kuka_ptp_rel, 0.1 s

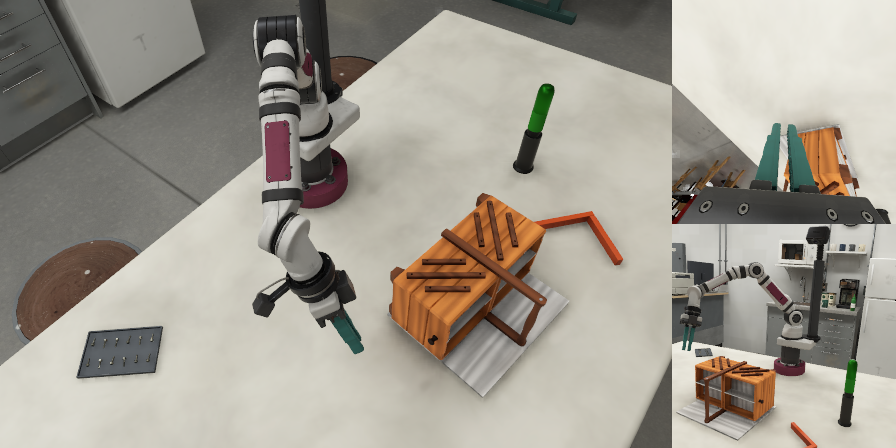R joints 49 38 81 8 62 -131, 398 -329 172, 37 9 -93, -74 63 -23, 10. Camera 645 -603 921, -44 45 -78, 77 64 -6

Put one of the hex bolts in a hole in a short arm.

PTP_REL {A1 3.08, A2 0.69, A3 0.35, A4 2.64, A5 -0.81, A6 -0.05}
GRIP(9.8)
